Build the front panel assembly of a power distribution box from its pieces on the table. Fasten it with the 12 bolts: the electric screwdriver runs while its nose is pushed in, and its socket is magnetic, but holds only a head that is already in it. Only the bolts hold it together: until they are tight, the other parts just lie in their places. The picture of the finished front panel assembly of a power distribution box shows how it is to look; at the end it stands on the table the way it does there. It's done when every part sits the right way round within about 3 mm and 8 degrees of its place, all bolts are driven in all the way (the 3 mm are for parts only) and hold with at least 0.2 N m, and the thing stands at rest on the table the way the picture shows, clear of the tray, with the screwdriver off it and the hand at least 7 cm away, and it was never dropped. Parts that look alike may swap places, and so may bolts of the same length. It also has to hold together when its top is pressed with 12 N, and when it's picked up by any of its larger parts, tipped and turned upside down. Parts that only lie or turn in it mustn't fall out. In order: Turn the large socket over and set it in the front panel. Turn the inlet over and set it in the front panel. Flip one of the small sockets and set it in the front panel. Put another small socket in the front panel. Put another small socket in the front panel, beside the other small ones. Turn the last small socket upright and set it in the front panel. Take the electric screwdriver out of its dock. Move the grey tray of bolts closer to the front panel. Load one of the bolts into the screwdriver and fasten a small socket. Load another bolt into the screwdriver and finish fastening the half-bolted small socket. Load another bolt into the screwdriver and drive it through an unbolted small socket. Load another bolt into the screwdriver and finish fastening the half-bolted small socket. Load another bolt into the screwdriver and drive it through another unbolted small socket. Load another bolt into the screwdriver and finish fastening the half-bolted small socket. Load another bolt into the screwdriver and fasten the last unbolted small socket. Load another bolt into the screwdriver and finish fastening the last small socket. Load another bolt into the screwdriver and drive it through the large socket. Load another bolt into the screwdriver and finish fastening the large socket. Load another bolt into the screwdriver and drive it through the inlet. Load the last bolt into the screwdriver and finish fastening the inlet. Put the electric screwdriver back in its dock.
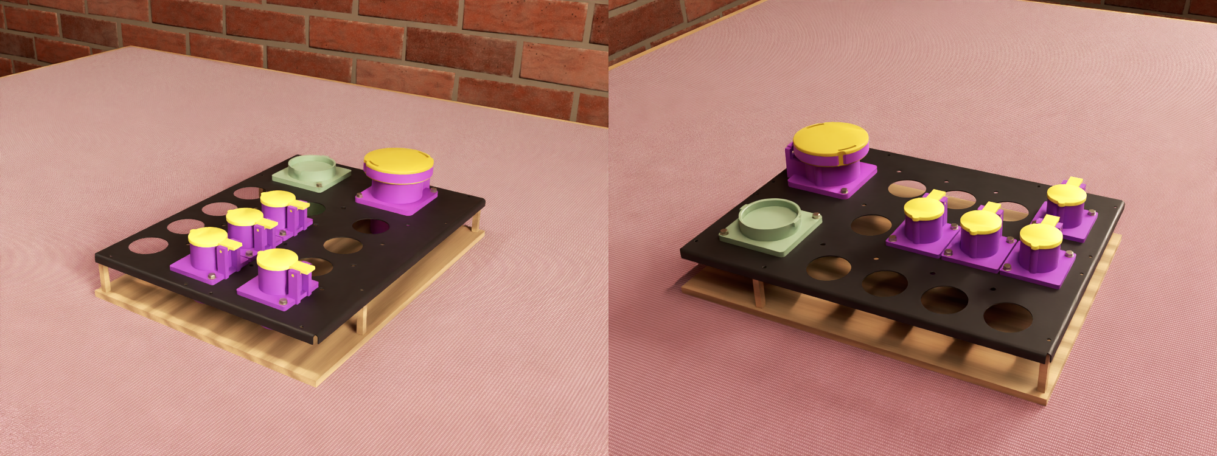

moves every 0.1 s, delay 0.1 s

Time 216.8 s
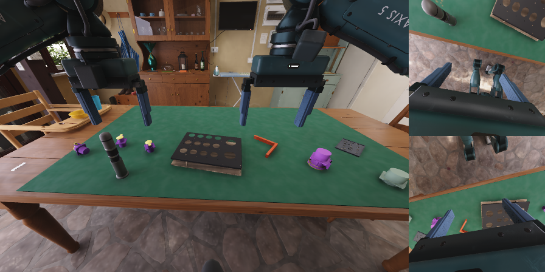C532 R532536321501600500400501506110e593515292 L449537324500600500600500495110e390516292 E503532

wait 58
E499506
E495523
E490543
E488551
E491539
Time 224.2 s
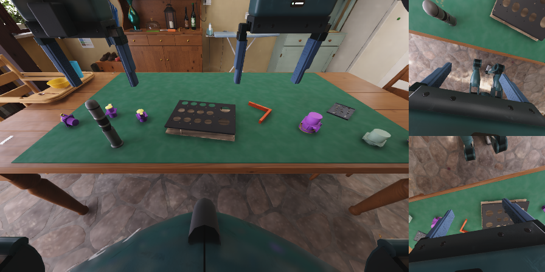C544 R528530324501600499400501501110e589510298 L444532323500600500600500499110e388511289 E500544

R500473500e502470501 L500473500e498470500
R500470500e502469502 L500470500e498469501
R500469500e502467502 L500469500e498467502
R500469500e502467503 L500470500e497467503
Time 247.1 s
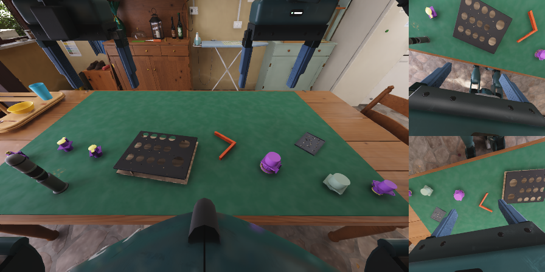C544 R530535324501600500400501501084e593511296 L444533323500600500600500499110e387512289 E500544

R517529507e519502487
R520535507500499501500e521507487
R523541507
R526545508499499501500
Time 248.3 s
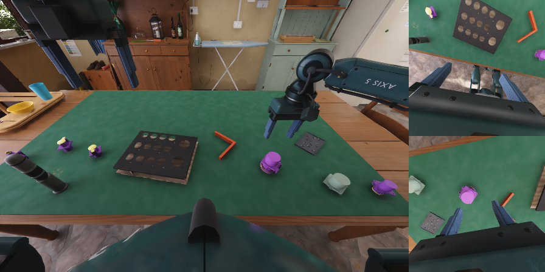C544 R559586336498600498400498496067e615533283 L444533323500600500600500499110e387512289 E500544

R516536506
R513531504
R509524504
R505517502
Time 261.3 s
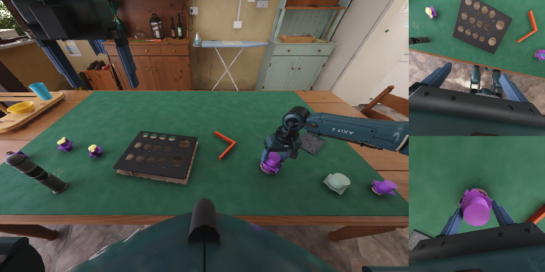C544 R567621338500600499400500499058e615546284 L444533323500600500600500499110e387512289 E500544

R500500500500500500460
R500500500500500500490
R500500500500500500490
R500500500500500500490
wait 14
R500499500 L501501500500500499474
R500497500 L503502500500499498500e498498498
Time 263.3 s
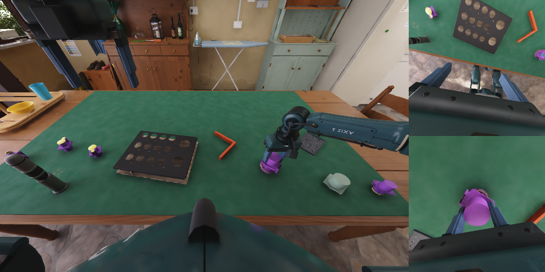C544 R567621338500600499400500499050e615545284 L444533323501600500600499499110e387512289 E500544

R500494500500501501500 L505504500500497497500
R499492500500502502500 L507507500499496494500e496499495
R498491499500504503500 L510511500499495492500
R496490498499506504500 L514513500499493490500
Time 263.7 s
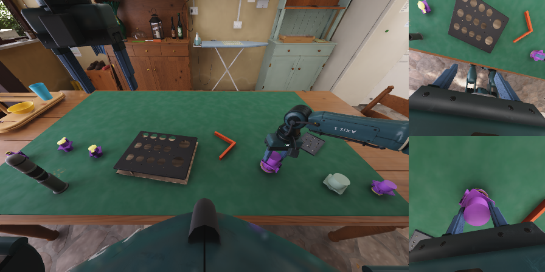C544 R567618338497600499400497502050e616545282 L448536323508600500600492505084e385512287 E500544

R494489497499508506500 L518517499498492487500
R492489497498509508500 L520520500497490485500
R490487496497512510500 L523522500496489483500
R489487496497514512500 L527524501495488480500
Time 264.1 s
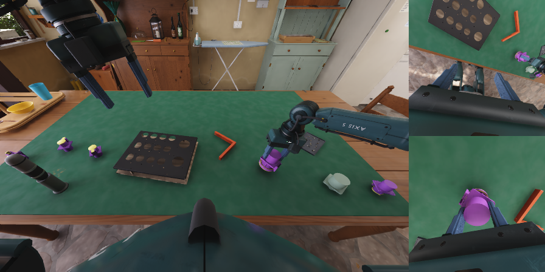C544 R564613336486599497402487516050e617544280 L456544323529596498594472519084e382519287 E500544

R487487495496516514500 L530526502494487479500
R486487494494518516500 L531526501493487478500
R485487495493519517500 L532527500492487477500
R484488495492520517500e506500489 L532527500491487476500
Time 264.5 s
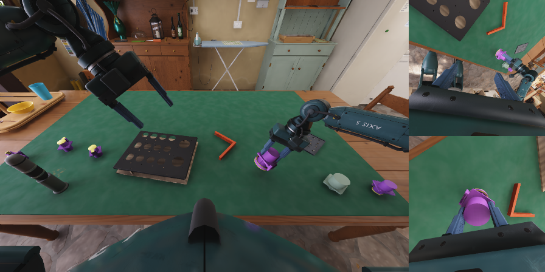C544 R558608334464593496415468541050e620545275 L469555324558582497576448540084e377530285 E500544

R483489495490520518500 L531527501490488476500
R484489494489519518500 L530526501489489477500
R485489494488518518500 L530526500488490477500
R484488494487517518500 L531525499488491477500
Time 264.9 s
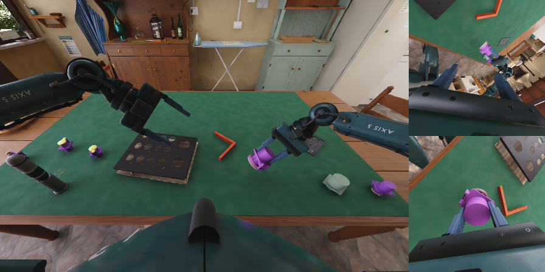C544 R552605333443582497437458565050e622546272 L481566324579561497551436557084e376539284 E500544

R484488494485517518500 L531525500487492477500
R485488495484516518500 L530524501487494478500
R485488495483514518500 L529522502488495479500
R485488495483513518500 L527520502489496482500
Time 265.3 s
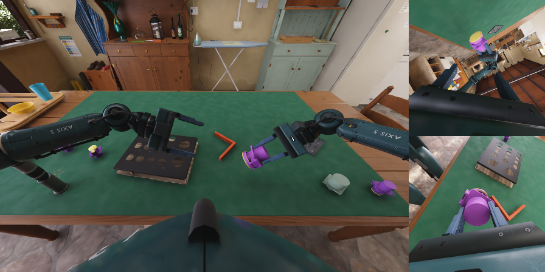C544 R544599330421561497469464588050e624549267 L495577324596528497521437575084e379559285 E500544

R486487495482512518500 L526518501490496484500
R486488494481511518500 L523515500491497486500
R487488495480509518500 L520512500493498488500
R487487494480508518500 L517510500494499491500
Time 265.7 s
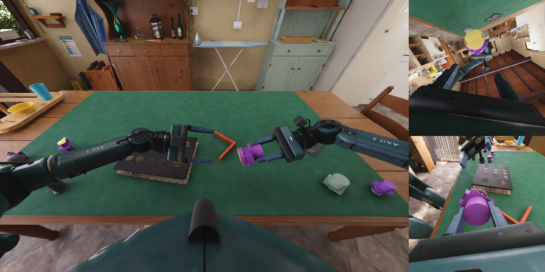C544 R538594328407537498492485598050e624552266 L505583324600508499505445584084e387575285 E500544

R488487494481506517500e500505500 L515508500496499493500e513519501
R488489495483505516500 L512505501497499496500
R489490497485504514500 L510504501498500498500
R491491497486503512500 L507501500
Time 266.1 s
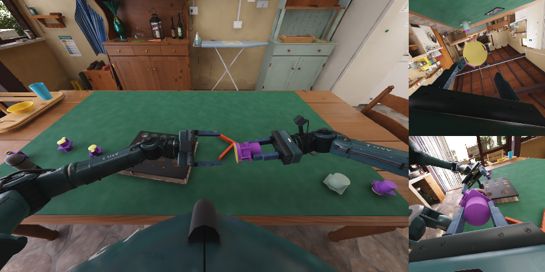C544 R533589326401514499500509600050e624554266 L510585325600501500501449586084e392581285 E500544

R493492497488502510500 L505500500
R494494497491502508500 L502500500
R496495498493501506500
R497496499495500504500
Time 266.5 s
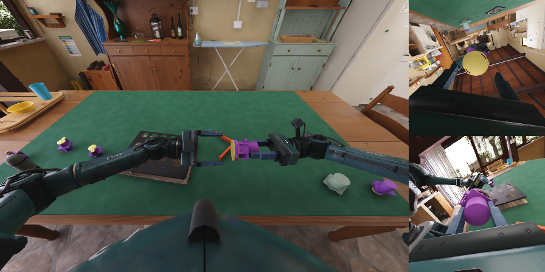C544 R531586325400502501501524597050e623556266 L512585325600500499501449586084e393581286 E500544

R498498499497500503500
hold
R500499500
hold
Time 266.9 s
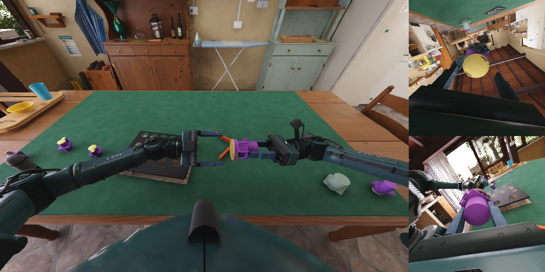C544 R530586325400500501501527596050e623557266 L512585325600500499501449586084e393581286 E500544

hold
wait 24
L501500500
L505500500
L511500500499499499500
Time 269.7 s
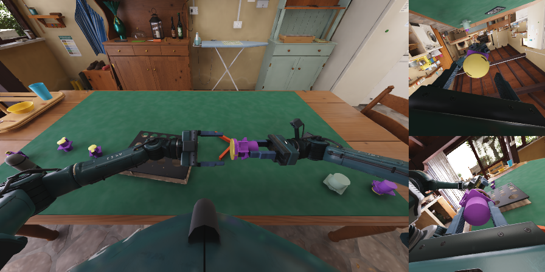C544 R530586325400500501501526596050e623557266 L512585325600500499501449586084e393581286 E500544

L518500499
L521500498
L520499499499500500500
L516500500
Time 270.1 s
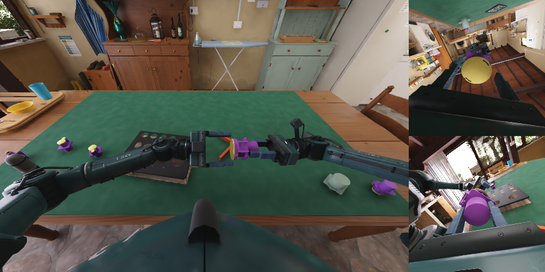C544 R530586325400500501501526596050e623557266 L519585324600499500500450587084e397583289 E500544

L511501500
L506500500
hold
hold
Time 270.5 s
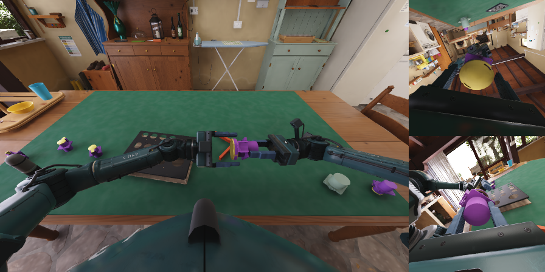C544 R530586325400500501501526596050e623557266 L523585324600499500500451587084e401583291 E500544

L500500500500500499460
L500500500500500499460
L500500500500500500460
L500500500500500500460
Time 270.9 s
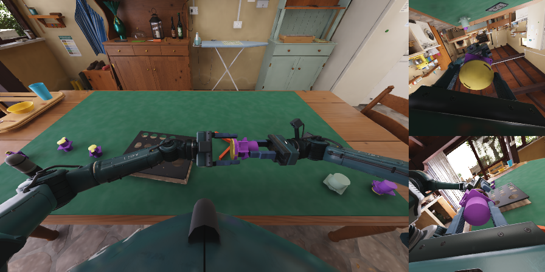C544 R530586325400500501501526596050e623557266 L523585324600499500499451587068e401584291 E500544

L500500500500500500490
L500500500500500500490
L500500500500500500490
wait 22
R500500499500500500517
hold
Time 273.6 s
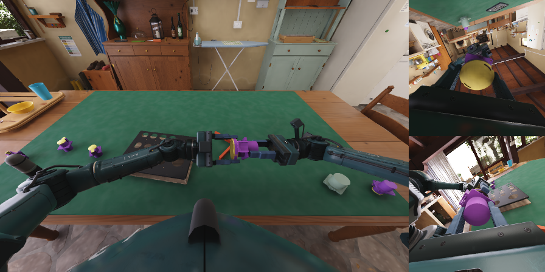C544 R530586325400500501501526596050e623557266 L523585324600499500499451587068e401584291 E500544

hold
hold
hold
hold
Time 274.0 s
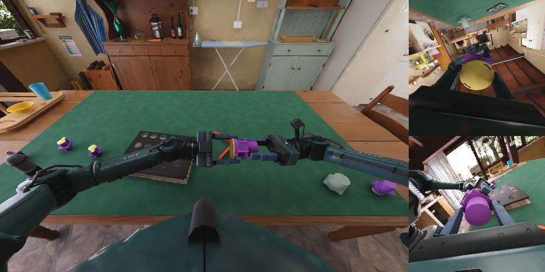C544 R530586325400500501501526596067e623557266 L523585324600499500499451587068e401584291 E500544

R501500500
R502500500 L499499500
R505500500 L498499500
R507500500 L496499500
R510500500500500499500 L495500500500500501500
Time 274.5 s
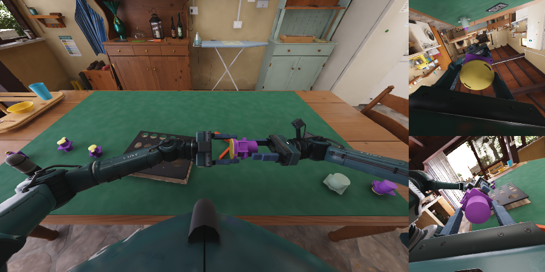C544 R532586325400500501501526596067e624556265 L523585324600499500499451587068e400583291 E500544

R512499500500500498500 L493501501499500502500
R513499500500500495500 L490502501499500504500
R514499500500500493500 L488502502498501506500
R517498498500500490500 L485503503497502509500
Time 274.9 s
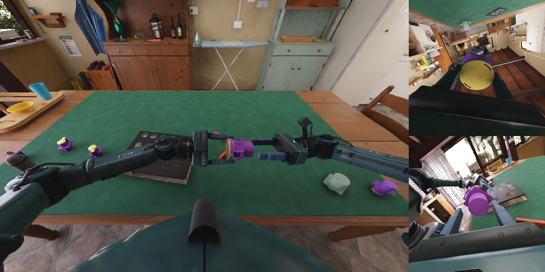C544 R538585325400506501502526596067e625554262 L519586325600505500503453588068e397579291 E500544

R520498498500500487500 L483504505496502512500
R521498497500500484500 L480504506495501515500
R521498496500500481500 L479505506494501518500
R522497495500499478500 L477506507493502521500
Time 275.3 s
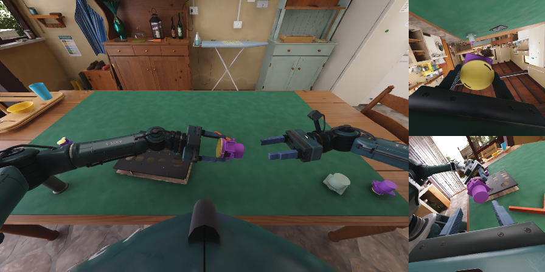C544 R546585323404529501508525596067e628548256 L511588327597526496514461591068e391563296 E500544

R522496495500499475500 L475508508493502524500e498441513
R523495496500500473500 L473509509493501526500
R524494496500500471500 L471509510493500528500
R524495495500500471500 L470508510493499528500
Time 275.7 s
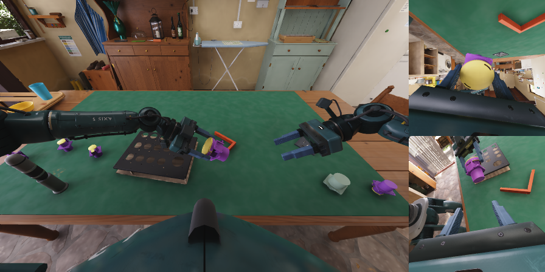C544 R556583321422563500517521596067e629543252 L500592331580559490527479594068e392539301 E500544

R525495495500500471500 L469507511493499529500
R525495495499500471500 L469507510494498529500
R525494495499500472500 L470506510495498529500
R524494495500500473500e498491510 L470507510496498527500
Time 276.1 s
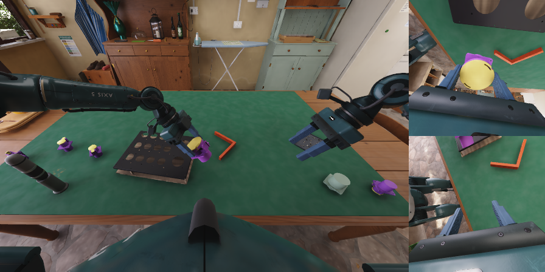C544 R566581319450587500524514596067e629541253 L488595334554583486529497596068e398526303 E500544

R521494496500500475500 L472507510496498526500
R519494497500500479500 L474509509497497524500
R516495498500500482500 L477510508498498521500
R513494498500500485500 L480510506499498518500
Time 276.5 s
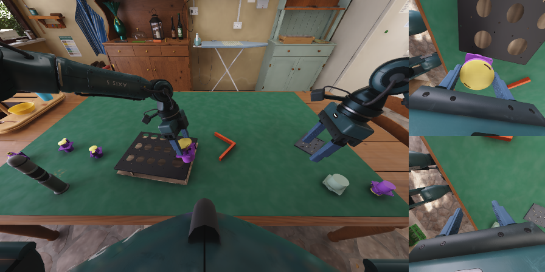C544 R575579318484599500527504596067e627539258 L475600339518597483523513596068e410517306 E500544

R510495497500500487500 L483509505499498515500e515502505
R508497498500500491500e498495506 L487509504499499512500
R505498499499500494500 L490509503499499509500e506509504
R502499500499500496500e498495503 L494508502500499506500
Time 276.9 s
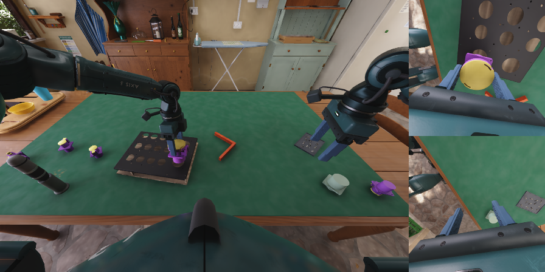C544 R579577317499600500528501596067e627538261 L470604341500598482518517597068e416518309 E500544

R501500500 L496510500e499514502
L499505501500500501500
L500505500
L500504500
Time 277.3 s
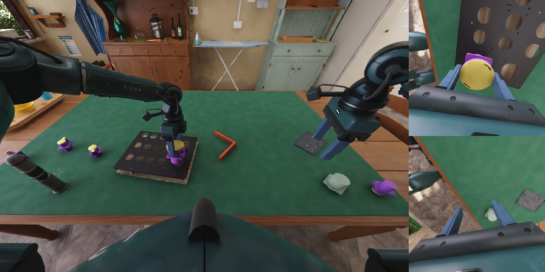C544 R579576317501600499528501596067e626535261 L469606341498598482517518597068e416520309 E500544

hold
hold
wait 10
L501501499500500501500
L502502499
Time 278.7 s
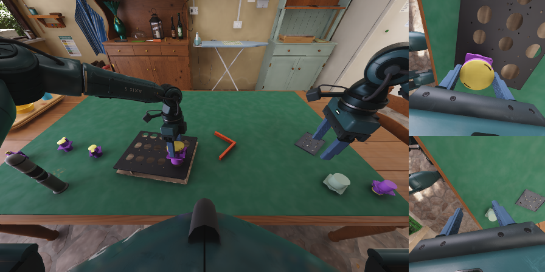C544 R579576317500600499528501596067e626535261 L468607341498598482517518597068e416520309 E500544

L502503499
L501504500
L500504500
L500502500
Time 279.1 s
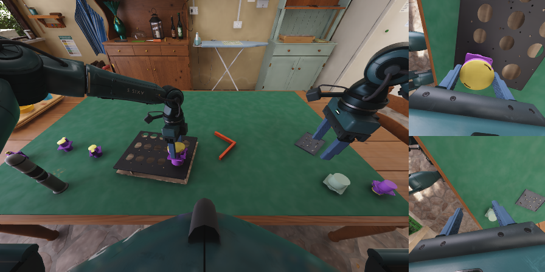C544 R579576317500600499528501596067e626535261 L469608341497598482516519597068e417521310 E500544

L500501501
L500502502
L500502501501500500500
L501501501503500500500
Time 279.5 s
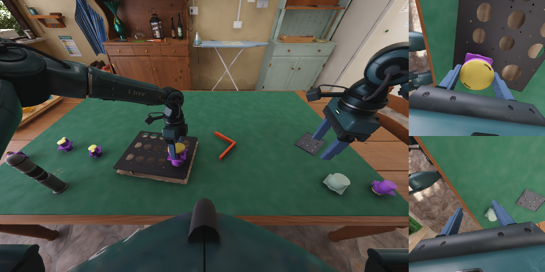C544 R579576317500600499528501596067e626535261 L469609341497598481516519597068e417522310 E500544

L500501500506500499500
L500501499508500498500
L500502499508500498500
L500502499508500499500
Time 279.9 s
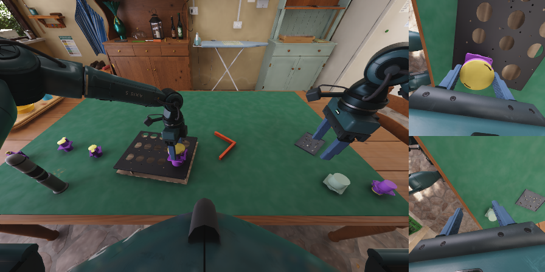C544 R579576317500600499528500596067e626535261 L469610340498599489517512598068e415520309 E500544

L500500499507500499500
L500500499507500498500
L500500499506500498500
L500501500505500499500
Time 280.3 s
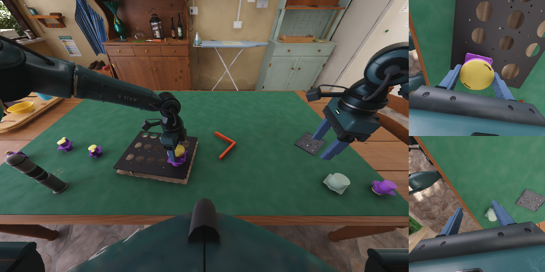C544 R579576317500600499528501596067e626535261 L469611339499600498517503599068e413517307 E500544

L500502500504500499500
L500503501
L500503501
L501504501
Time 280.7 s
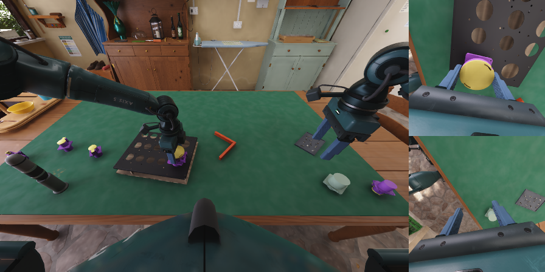C544 R579576317500600499528501596067e626535261 L469612339500600501517499599068e412517307 E500544

L501505500
L500506500500500500500
L500506500
L500507500
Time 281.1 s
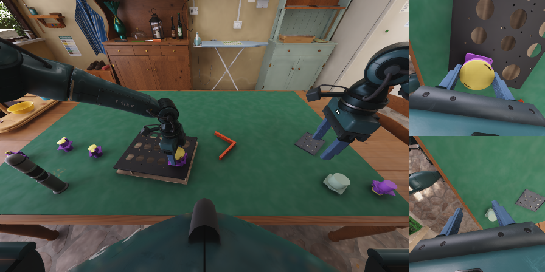C544 R579576317500600499528501596067e626535261 L469614339500600501517499599068e413518308 E500544

L500507500
L500507500
L500507500
L500507500
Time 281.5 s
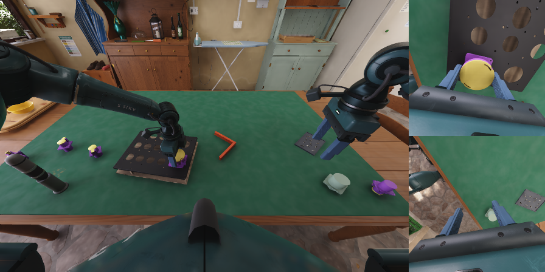C544 R579576317500600499528501596067e626535261 L469617339500600501517499599068e413520308 E500544

L500508500
hold
L500501501
hold
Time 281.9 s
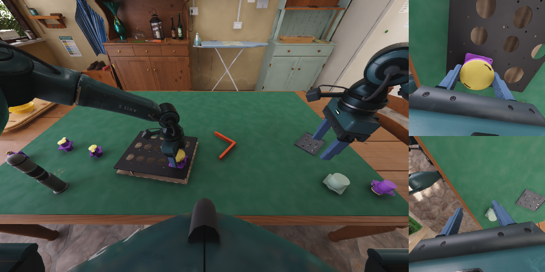C544 R579576317500600499528500596067e626535261 L469617339500600502517498599068e413520309 E500544

hold
hold
hold
hold
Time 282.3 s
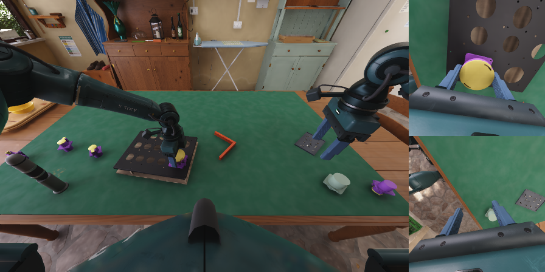C544 R579576317500600499528501596067e626535261 L469617339500600501517499599068e413520309 E500544

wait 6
L500501501500500500514
L500501501500500500510
hold
L500500499
